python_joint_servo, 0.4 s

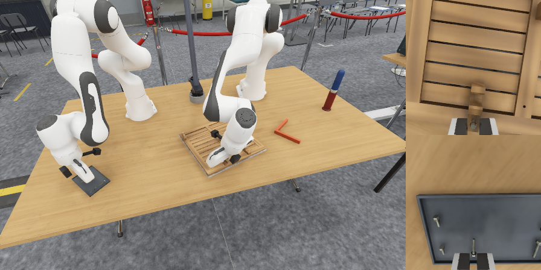R joints -8 28 -17 135 24 20 6, 499 -603 796, 0 -1 -100, 78 62 0, 7. L joints 36 44 -6 94 24 56 39, 585 -5 813, -30 -13 -95, -39 92 0, 12. Camera 1155 -205 1467, -74 14 -65, 23 97 -5
right.servo_j([-0.138, 0.483, -0.304, 2.351, 0.416, 0.355, 0.106])
right.gripper.move(0.007)
left.servo_j([0.634, 0.773, -0.102, 1.647, 0.419, 0.969, 0.676])
left.gripper.move(0.012)

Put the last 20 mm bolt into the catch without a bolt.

right.servo_j([-0.161, 0.527, -0.271, 2.339, 0.443, 0.321, 0.087])
right.gripper.move(0.009)
left.servo_j([0.638, 0.717, -0.108, 1.659, 0.405, 1.011, 0.694])
